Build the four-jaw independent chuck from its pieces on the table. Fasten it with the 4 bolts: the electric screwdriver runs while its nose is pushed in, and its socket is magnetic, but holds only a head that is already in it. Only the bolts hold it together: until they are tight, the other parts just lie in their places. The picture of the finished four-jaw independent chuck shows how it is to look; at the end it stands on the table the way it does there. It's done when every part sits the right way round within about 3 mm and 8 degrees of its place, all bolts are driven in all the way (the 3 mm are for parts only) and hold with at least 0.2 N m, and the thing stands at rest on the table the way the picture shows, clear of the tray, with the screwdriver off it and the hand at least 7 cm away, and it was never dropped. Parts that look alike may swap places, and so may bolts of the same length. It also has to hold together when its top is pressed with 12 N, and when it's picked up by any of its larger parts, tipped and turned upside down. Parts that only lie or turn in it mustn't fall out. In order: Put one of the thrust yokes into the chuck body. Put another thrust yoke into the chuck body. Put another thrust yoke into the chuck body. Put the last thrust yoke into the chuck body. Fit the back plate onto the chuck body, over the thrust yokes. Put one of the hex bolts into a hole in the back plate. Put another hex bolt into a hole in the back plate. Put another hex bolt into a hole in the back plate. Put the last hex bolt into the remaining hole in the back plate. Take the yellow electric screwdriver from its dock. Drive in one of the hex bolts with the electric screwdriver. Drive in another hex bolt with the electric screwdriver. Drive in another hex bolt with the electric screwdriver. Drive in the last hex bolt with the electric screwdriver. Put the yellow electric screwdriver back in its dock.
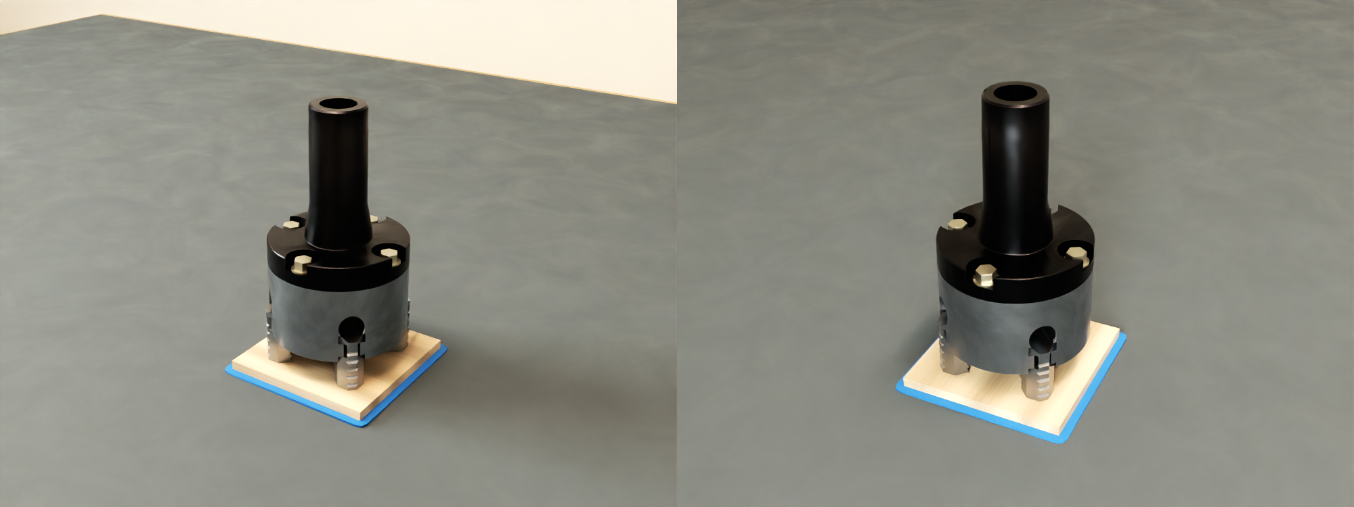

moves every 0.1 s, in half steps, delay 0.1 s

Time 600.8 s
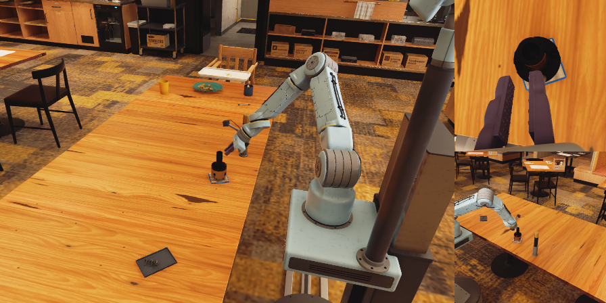C530 R502686573433574500498499600017e587586557

R489452472501512503500
R491454473499512502500
R489454472499512504500
R490454475500510504500
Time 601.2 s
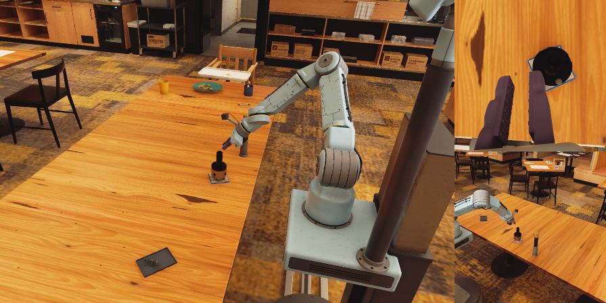C530 R500675567433574506508499600017e597585556

R488450474501512503500
R482434461501516503500
R477416451500522504500
R475408446500524504500
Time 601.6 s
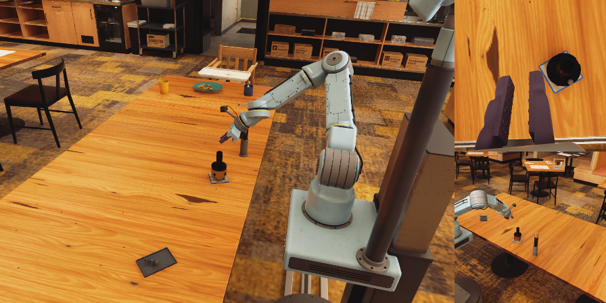C530 R497663560432572513518499598017e601583554

R475410446500524504500e485446460
R473418439501524503500
R471434434500524500500
R464452423499524497500
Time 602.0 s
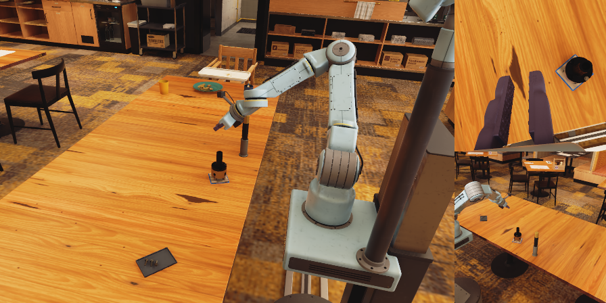C530 R492644548433570527536499593017e598571545

R463468416498524495500e424452453
R460484406495524492500
R457498403492524488500
R454500398492524486500e393478450
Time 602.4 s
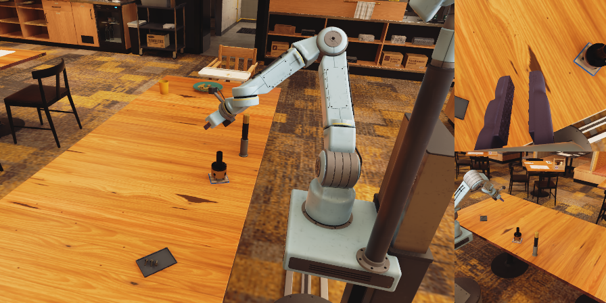C530 R484636530442573536553500585017e581560534

R454500398492524488500
R455500402491522490500
R453500402492522488500e400504453
R455502402489522490500
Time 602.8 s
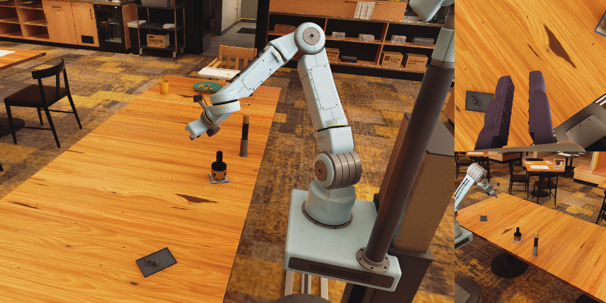C530 R474636507456580541567500574017e558557523

R454502400489524490500e405520452
R458504401489524490500
R460508406486522491500
R463520416484522490500e420538464
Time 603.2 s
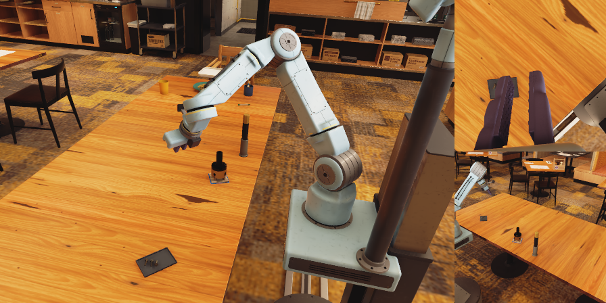C530 R464637486470586541580499560017e538561512

R466536426481522489500
R468556435476522489500
R476568444476522489500
R480576450473522488500e437574509
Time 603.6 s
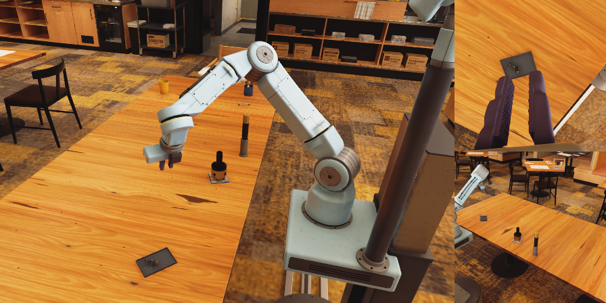C530 R457645469484594532589500546017e521571506

R479582452470520489500
R479582454471520492500
R477578451471520492500e453584511
R478580449471522492500
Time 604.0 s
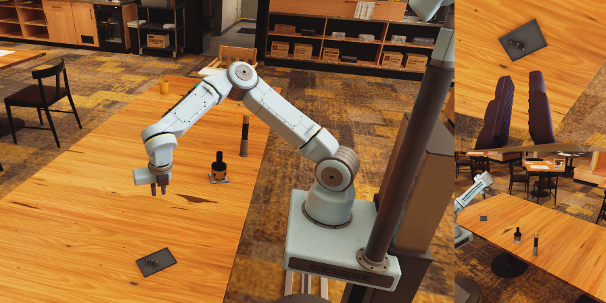C530 R452662458496599513595500531017e508587507

R479580454470522493500
R479578452469520497500e468592518
R477578453469520497500
R479570458473520499500
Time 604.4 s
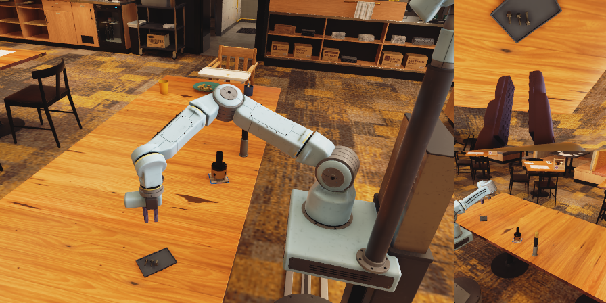C530 R447680447502600491599499515017e499607509

R484558462477516500500
R488538474483510500500
R492526486489508500500e495538507
R496512494
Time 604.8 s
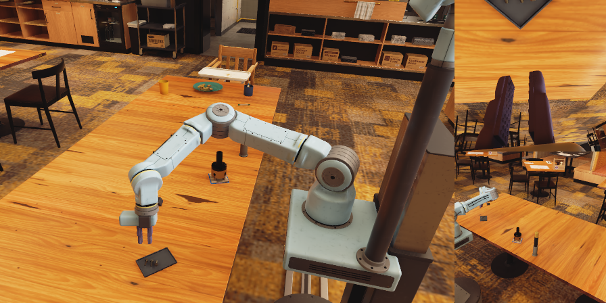C530 R444693439502596473600499503017e495622510

hold
R500500500
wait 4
B500497500
B500486500
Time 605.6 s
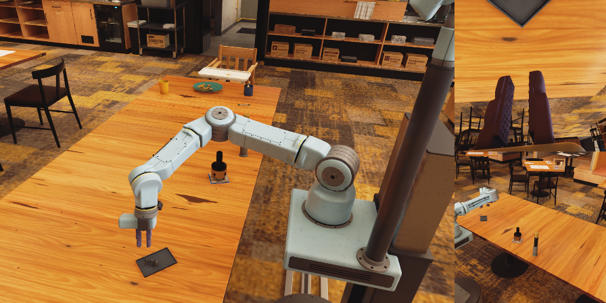C530 R443694438501596471600500501017e495624511

B500473500
B500467500
B500474500
B500488500
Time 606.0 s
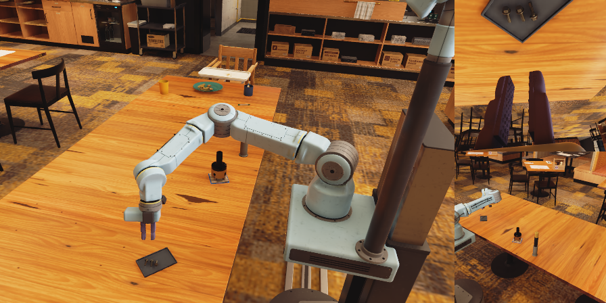C530 R445694447501596471600500501017e497624521

hold
hold
hold
hold
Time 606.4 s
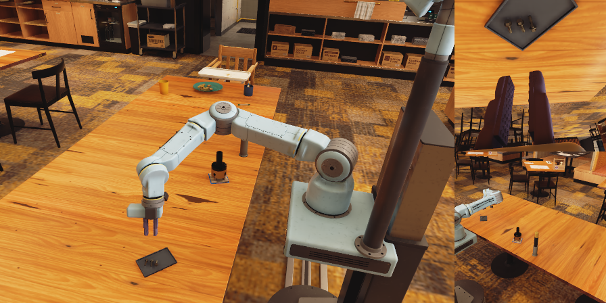C530 R446694450501596471600500501017e498624523

hold
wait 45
R500502500
R500510500
R500522500
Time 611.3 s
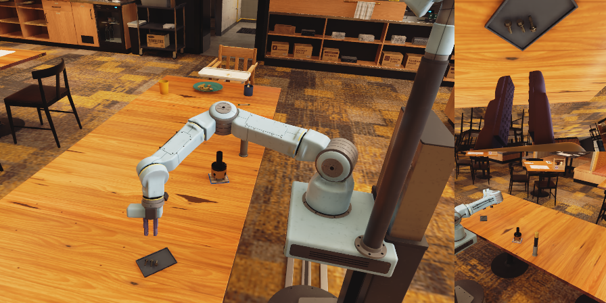C530 R446695450501596471600500501017e498625523

R497536501
R497548501
R501558498
R501558496e495544496
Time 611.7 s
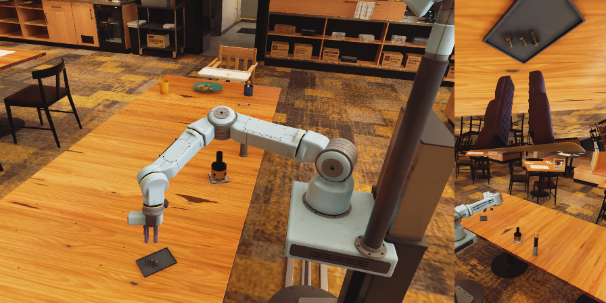C530 R446704450501596471600499501017e497629523

R500548494
R500536496
R499522497
R501514498
